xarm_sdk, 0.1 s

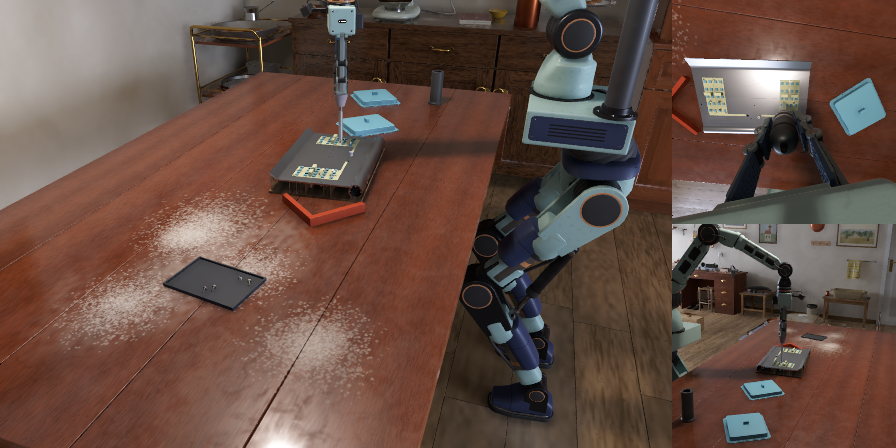R 542 156 193, 1 0 -100, 39 -92 1, 36. Base. Camera 100 1425 554, 29 -82 -49, -94 -34 0
arm.set_servo_cartesian([541.8, 156.5, 193.2, 179.7, -0.3, 22.7])
arm.set_gripper_position(221)
base.move(0.0, 0.0, 0.0)

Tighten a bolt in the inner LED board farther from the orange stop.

arm.set_servo_cartesian([543.5, 154.9, 193.2, 179.7, 0.2, 22.7])
arm.set_gripper_position(1)
